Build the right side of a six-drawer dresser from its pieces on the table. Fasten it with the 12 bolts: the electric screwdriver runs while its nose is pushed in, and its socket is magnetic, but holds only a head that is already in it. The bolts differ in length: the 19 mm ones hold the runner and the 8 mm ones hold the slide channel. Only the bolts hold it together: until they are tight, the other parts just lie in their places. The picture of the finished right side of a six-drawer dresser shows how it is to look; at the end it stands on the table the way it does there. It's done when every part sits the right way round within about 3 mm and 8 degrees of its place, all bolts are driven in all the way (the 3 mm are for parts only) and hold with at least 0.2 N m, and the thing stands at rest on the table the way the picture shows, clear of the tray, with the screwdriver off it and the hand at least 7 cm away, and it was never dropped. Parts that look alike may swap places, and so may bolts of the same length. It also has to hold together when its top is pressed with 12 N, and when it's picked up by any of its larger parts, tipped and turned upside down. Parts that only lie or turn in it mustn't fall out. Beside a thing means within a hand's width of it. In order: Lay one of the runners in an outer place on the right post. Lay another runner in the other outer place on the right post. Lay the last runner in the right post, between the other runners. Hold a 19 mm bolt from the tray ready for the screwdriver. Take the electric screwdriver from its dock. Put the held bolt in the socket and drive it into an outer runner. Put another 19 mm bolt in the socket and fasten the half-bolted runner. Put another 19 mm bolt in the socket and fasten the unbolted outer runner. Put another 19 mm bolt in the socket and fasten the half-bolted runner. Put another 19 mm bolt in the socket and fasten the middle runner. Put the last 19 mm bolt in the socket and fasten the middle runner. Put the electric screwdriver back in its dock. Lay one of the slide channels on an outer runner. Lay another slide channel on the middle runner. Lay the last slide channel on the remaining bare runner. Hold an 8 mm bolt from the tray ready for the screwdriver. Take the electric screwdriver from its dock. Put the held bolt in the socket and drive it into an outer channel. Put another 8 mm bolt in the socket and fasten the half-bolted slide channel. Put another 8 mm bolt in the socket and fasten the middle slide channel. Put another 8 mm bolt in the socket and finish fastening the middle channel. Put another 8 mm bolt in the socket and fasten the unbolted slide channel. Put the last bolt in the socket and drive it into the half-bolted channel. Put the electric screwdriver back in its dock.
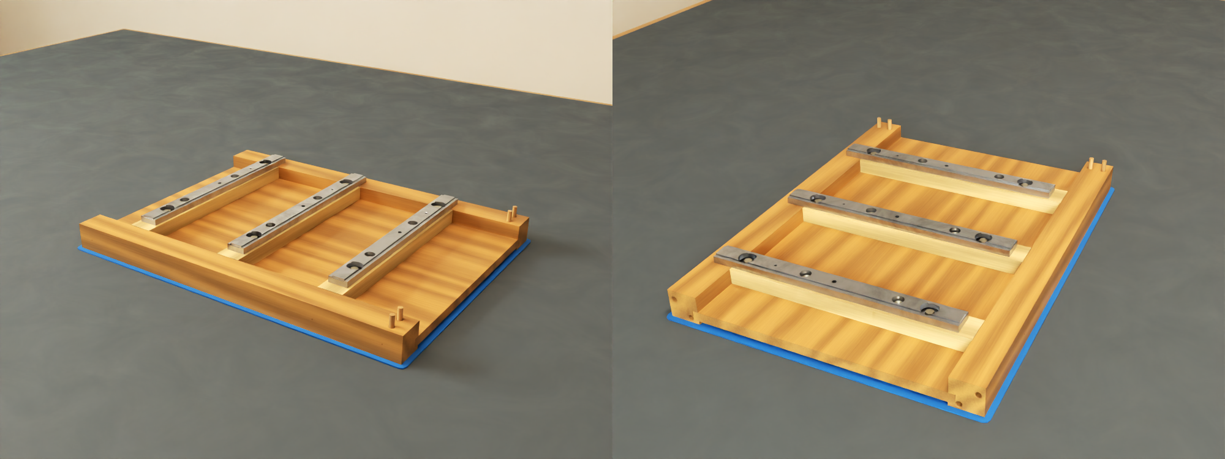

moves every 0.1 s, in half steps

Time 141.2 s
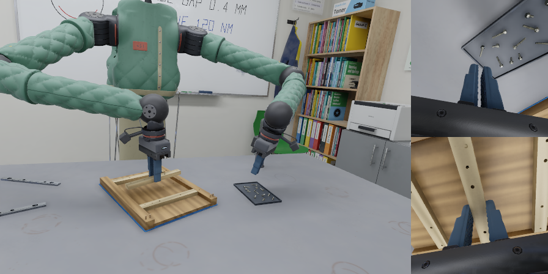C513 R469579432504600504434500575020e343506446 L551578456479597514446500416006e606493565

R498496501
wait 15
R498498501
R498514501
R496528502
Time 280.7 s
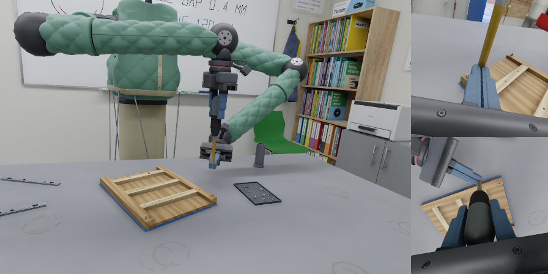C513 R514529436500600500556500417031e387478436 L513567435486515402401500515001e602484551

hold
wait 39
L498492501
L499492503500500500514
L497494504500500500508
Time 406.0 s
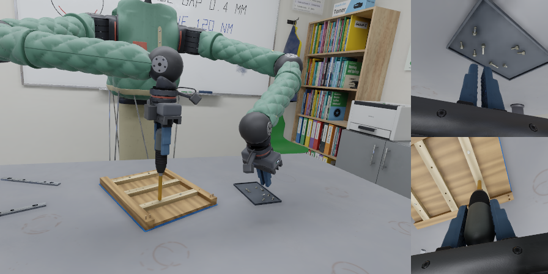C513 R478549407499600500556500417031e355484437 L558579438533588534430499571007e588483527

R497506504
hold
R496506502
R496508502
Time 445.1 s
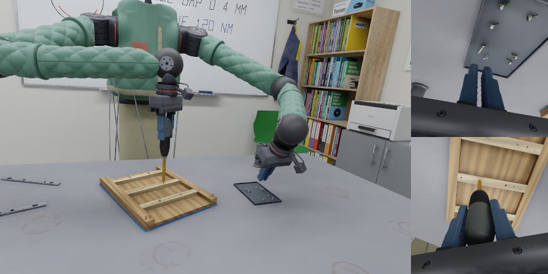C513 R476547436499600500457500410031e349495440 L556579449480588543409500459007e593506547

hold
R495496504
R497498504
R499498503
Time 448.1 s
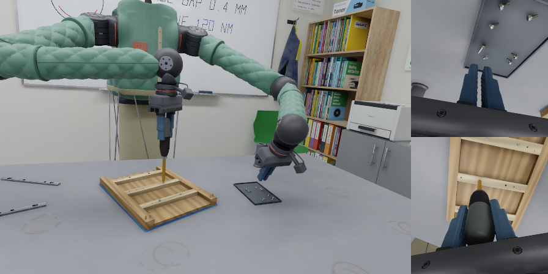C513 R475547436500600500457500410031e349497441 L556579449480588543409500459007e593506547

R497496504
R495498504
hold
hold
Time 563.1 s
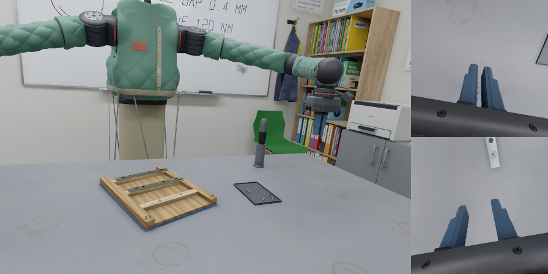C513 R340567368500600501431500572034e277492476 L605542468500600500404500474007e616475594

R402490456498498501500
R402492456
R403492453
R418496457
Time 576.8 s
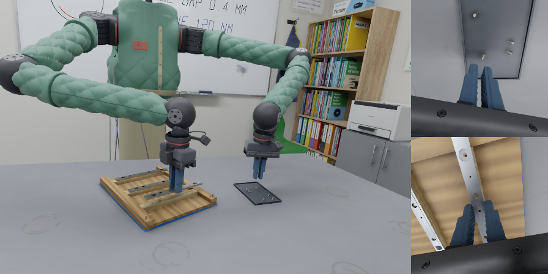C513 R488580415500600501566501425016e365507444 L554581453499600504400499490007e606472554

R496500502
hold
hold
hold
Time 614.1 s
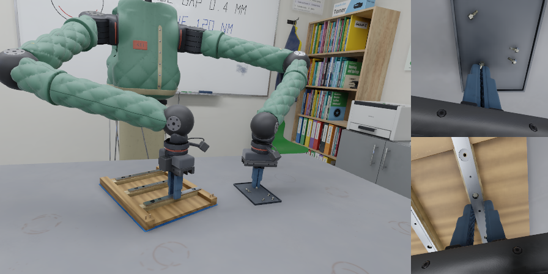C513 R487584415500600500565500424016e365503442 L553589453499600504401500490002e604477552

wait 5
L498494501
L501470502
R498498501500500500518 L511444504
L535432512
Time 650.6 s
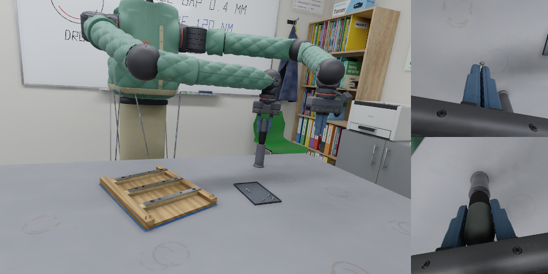C513 R568552511500600500598500482031e450489466 L607543468499600501401499489002e618456591

R495408503
R493394503e511460495
R495390503
R493394499
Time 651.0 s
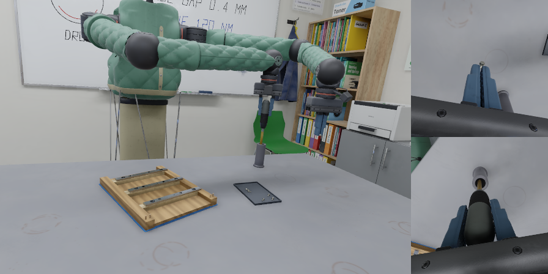C513 R568531511500600500598500481031e450480463 L607543469499600501401499489002e618456591

R483404479
R469422453 L493498499498502501500
R452450427 L472506491488502499500
R444472414e444498462 L445516482477500498500e499508498
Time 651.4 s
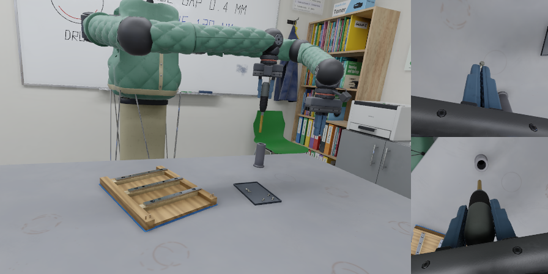C513 R562515502500600500598500482031e444471456 L605543468499600497400499490002e618457591

R443486412 L423522473468500498500
R446488415 L410524465462502498500
R445490413 L407528467457502498500
R439490409 L407530467454502497500
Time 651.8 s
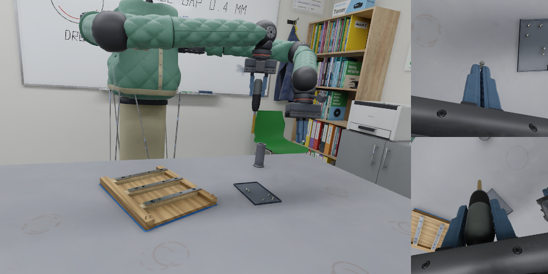C513 R550514483500600500598500481031e429471448 L588550461501596472400499491002e618460594

R437490410 L406530465454502497500
R437490410 L402528462456502496500e494538474
R439490409 L401526463456502496500
R440488407 L396526463454502497500
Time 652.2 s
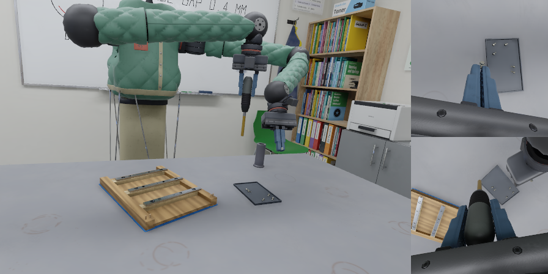C513 R538513464500600500598500482031e413469441 L568556453504582443400499492002e617467591

R443488408 L394526468455502499500
R447490412 L397522469457502498500
R449500416 L400522468454500497500
R458512429 L405524468454500496500
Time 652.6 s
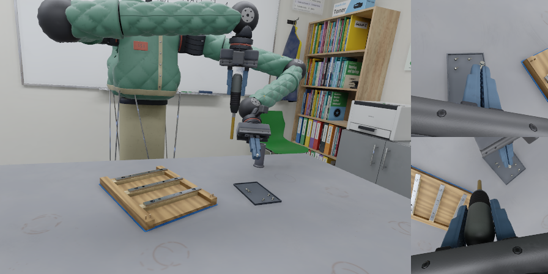C513 R526512444500600500598500481031e400468437 L547562445504560420400498493002e613485586

R476528454 L407524471456500496500
R495538476 L410522474458500496500
R506538495e520534508 L431516482467500496500
R508534503 L447514487477500498500
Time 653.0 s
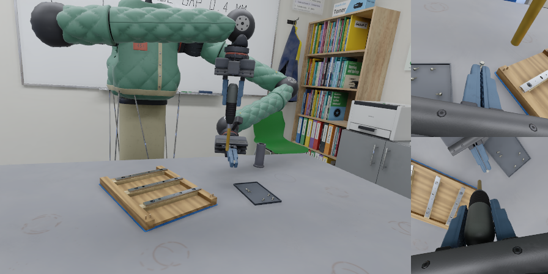C513 R524520437500600500598500481031e398472437 L529567439505536407400500494002e605507581

R507528506 L472504493487500500500
R506524504 L488498497
R502512504
hold
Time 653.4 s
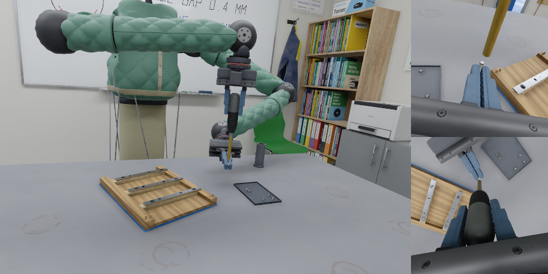C513 R526526438500600500598500482031e399475438 L526568438505530405400499494002e603512580

hold
hold
hold
hold
hold
hold
hold
hold
R498496501
hold
hold
hold
R496494502
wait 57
R499496503
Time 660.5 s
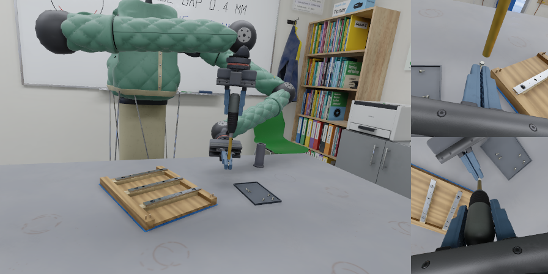C513 R526526437500600500598500481031e399475438 L526568438505530405400499494002e603511580

R500498504
R500500504
R497504504
R497506504
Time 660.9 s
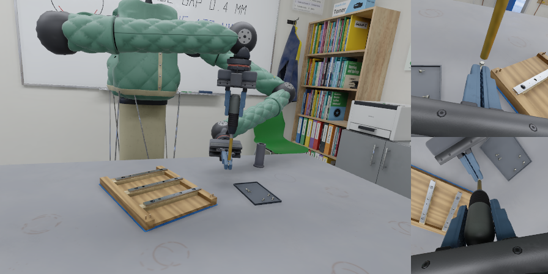C513 R527527438500600500598500481031e399476438 L526568438505530405400499494002e603511580

R496508502
R498506501
R499502503
R497498504
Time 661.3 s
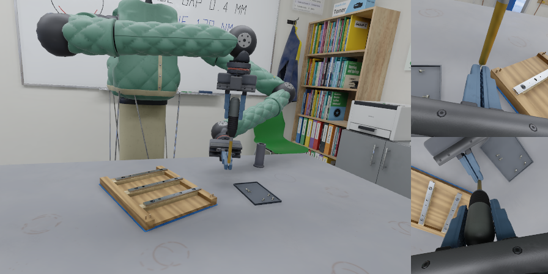C513 R527529438499600500598500481031e400477438 L526568438505531405400499494002e603511580

hold
hold
R497498499
R498498501
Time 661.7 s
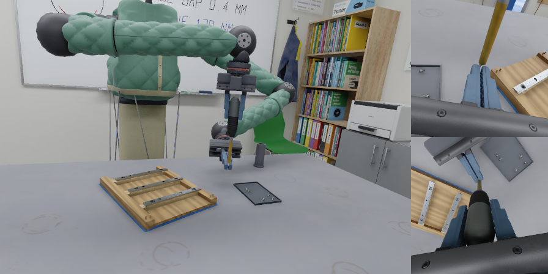C513 R527529438500600500598500482031e399477438 L526568438505531405400499494002e603511580

hold
hold
hold
hold
L496494502
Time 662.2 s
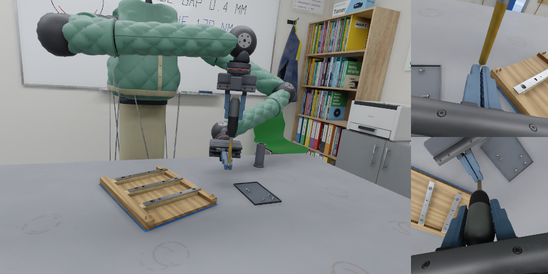C513 R527529438500600500598500482031e400477438 L526568438505531405400499494002e603511580

Re508480498
hold
hold
hold
R496496502
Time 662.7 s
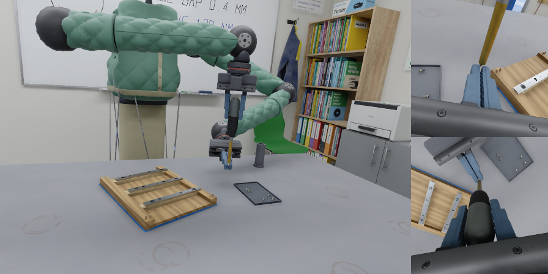C513 R527529438499600500598501481031e400473437 L526568438505531405400499494002e603512580

hold
hold
hold
hold
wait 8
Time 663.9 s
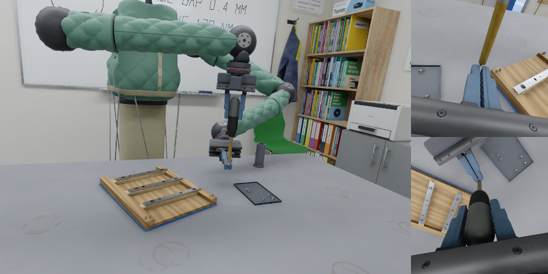C513 R526529438500600500598500481031e399473437 L526568438505531405400499494002e603512580

R498498501500506500500
R498498501500528500500
R496496502499548498500
R496496502499554498500
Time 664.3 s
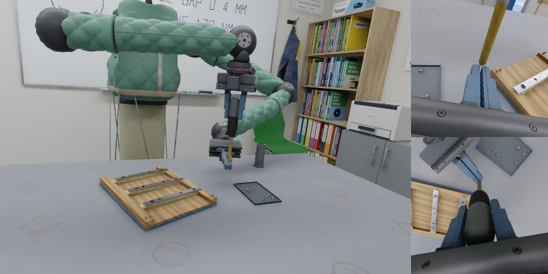C513 R526529438500600500591500459031e399474437 L526568438505531405400499494002e603512580

R496496502500556500500
R499498503500556500500
R499498503500556500500
R498496501500558500500
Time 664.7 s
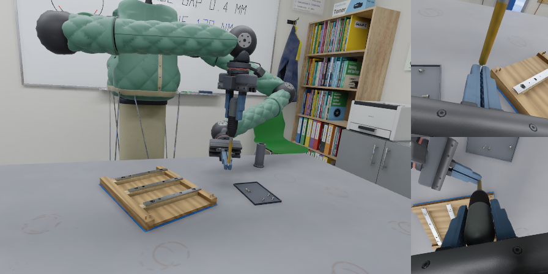C513 R527529438499600500566500425031e400476438 L526568438505531405400499494002e603512580

R498496501499556498500
R496496502499554498500
R496496502500548500500
R496496502500530500500
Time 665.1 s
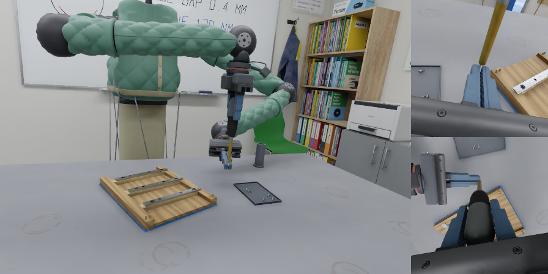C513 R526529438499600500534500406031e399477438 L526568438505530405400499494002e603512580

hold
hold
hold
Re512492503
R498496501
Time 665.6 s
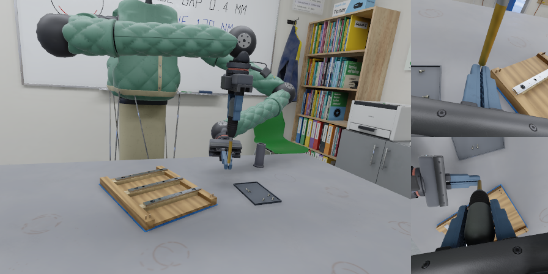C513 R526529438499600500533500406031e399477438 L526568438505530405400499494002e603512580

hold
hold
R498496501
hold
R496498502
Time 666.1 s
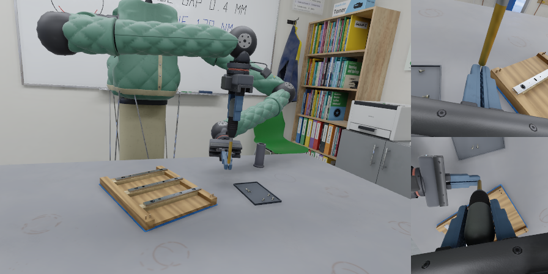C513 R527529438499600500533500406031e400476438 L526568438505531405400499494002e603511580

hold
hold
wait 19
L498496501499500498514
L498496501499500498507
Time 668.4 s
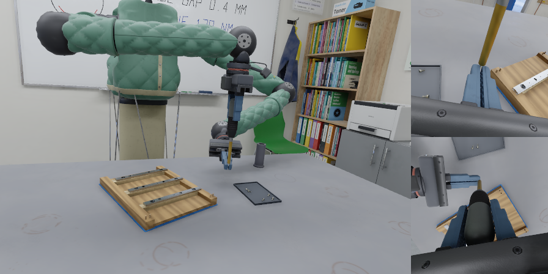C513 R526529438499600500533500406031e399476438 L526568438505531405400500494003e603511580

hold
hold
hold
hold
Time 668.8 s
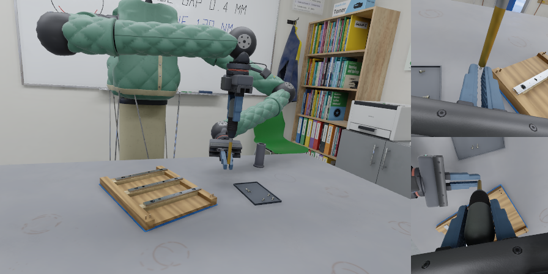C513 R526530438499600500533500406031e400476438 L526568438506530405400500494007e603511580

L499494512501500502500
L503488534503498507500
R489494501 L512490539511490523500
R471498496 L524500517526478554500
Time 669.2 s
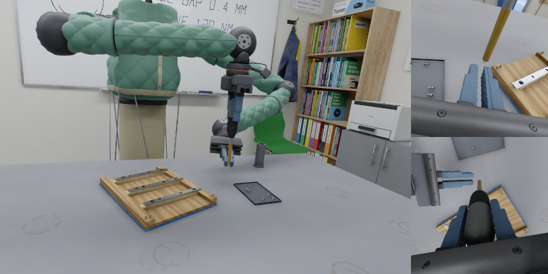C513 R526530438499600500533500406031e399476438 L527567443506534406401492491007e605509584

R446506499 L531510496537466578500
R419514516 L539512484542456584500
R404516537 L539514484542448580500
R399514548 L541512487544442574500
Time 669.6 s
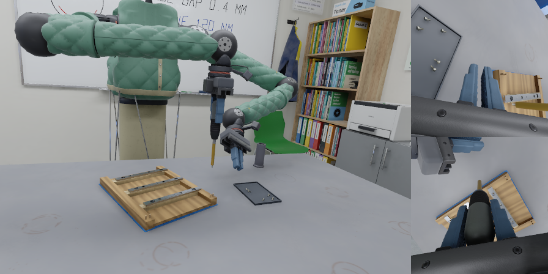C513 R511533441500600499533500406031e384479436 L535570441504562422428447454007e606505582

R402510551 L541510489544436570500
R402510551 L543510488544430565500e491496453
R401514552 L541512489545426558500
R398514551 L543510488546422551500
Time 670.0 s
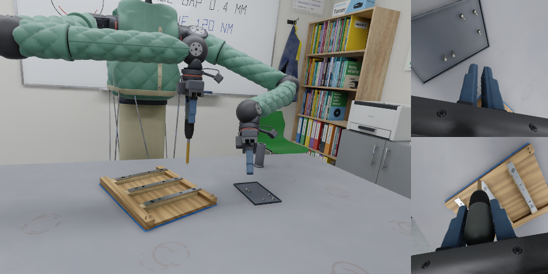C513 R490536451500600499533499406031e365482435 L545572438502585448491448415007e605503575

R399512548 L541508489547418542500
R401514547 L541506487548414535500
R419520539 L537506489548412526500e466516423
R452528525 L536510492546412518500
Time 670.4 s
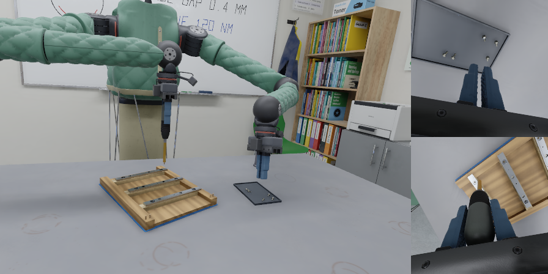C513 R471540460500600499533499406031e347484438 L554575435499598480556484418007e600506564

R479526512 L531518494536430511500
R494514507 L521530497520462506500
L509530500507488501500
L501514502
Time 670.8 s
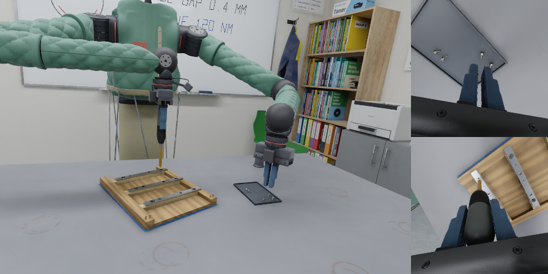C513 R469545462499600500533500406031e345487439 L559581434497600498580501440007e596509557

L496500502499500498500
L496496502
hold
hold
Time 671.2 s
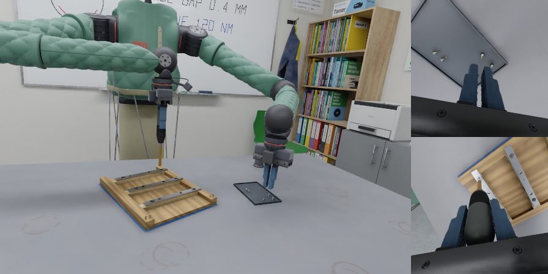C513 R468544462499600500533500406031e345486439 L559581434497600498580501440007e596509557

hold
hold
hold
hold
hold
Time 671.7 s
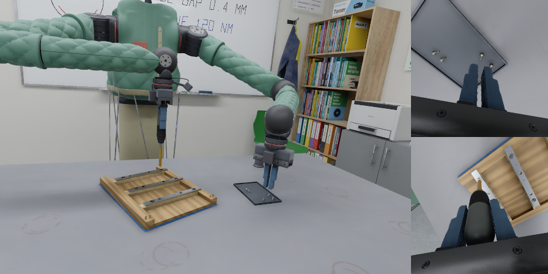C513 R469544462499600500533500406031e345486439 L559581434497600497580501440007e596509557

hold
hold
hold
hold
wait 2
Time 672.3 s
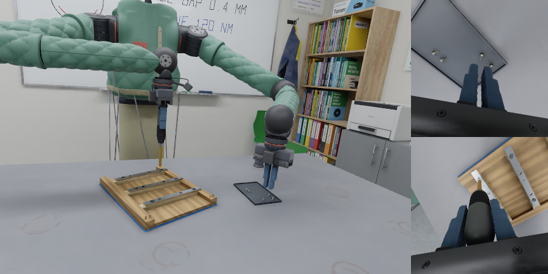C513 R469544462499600500533500406031e345486439 L559581434497600497580501440007e596509557

hold
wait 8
R499496503
R503500505
R502506504
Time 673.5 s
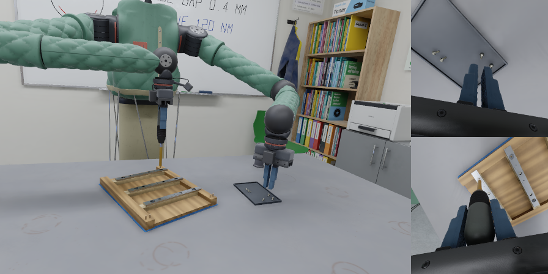C513 R469545462499600500533500406031e345487439 L559581434497600497580501440007e596509557

R499512503
R498510501
R498506501
R498502501
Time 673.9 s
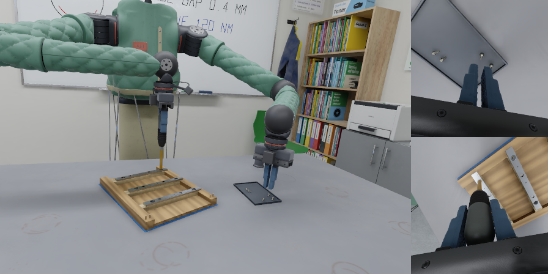C513 R469548462499600500533500406031e346488439 L559581434497600497580501440007e596509557

R497502504
hold
R497498504
R496500502
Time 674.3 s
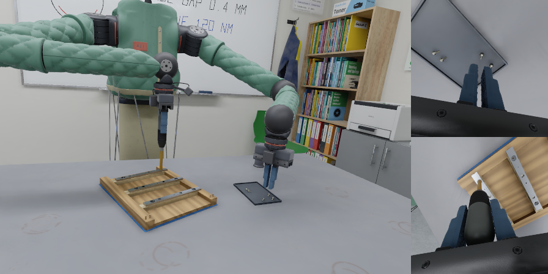C513 R469548463500600499533500406031e346489439 L559581434497600497580501440007e596509557

R496498500
hold
R497498499
R498498501500500500500
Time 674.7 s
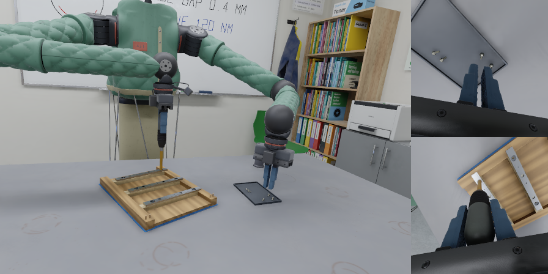C513 R469548462500600500533500406031e345489439 L559581434497600497580501440007e596510557

hold
hold
hold
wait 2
Re503540512
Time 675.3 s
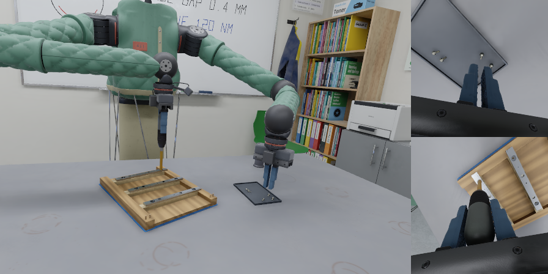C513 R469548462500600500533500406031e345489439 L559581434497600497580501440007e596510557

hold
hold
hold
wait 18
R497498504
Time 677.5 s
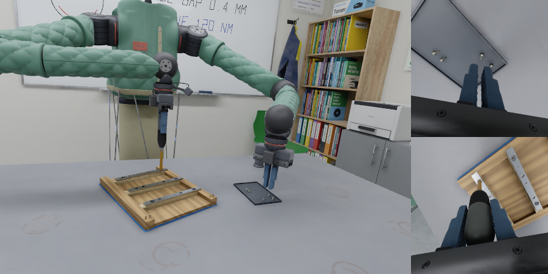C513 R469548462500600500533500406031e345493441 L559581434497600497580501440007e596509557

hold
R495498504
R497498504
hold
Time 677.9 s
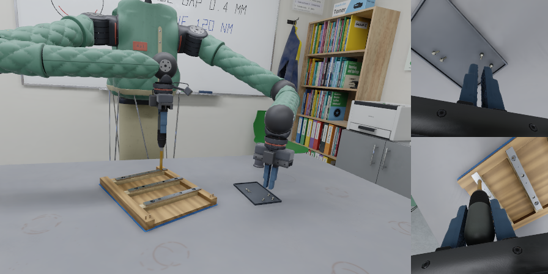C513 R469548463500600499533499406031e345493441 L559581434497600497580501440007e596509557

R497498499
R498498501
R499498503
hold
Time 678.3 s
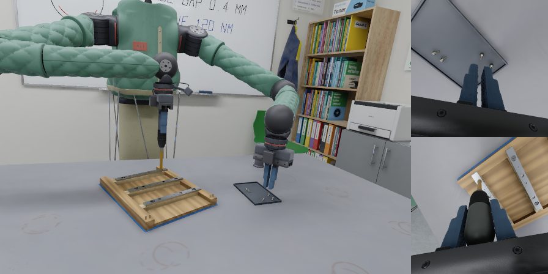C513 R469548463500600499533500406031e345493440 L559581434497600497580501440007e596509557

R498498501
hold
hold
hold
hold
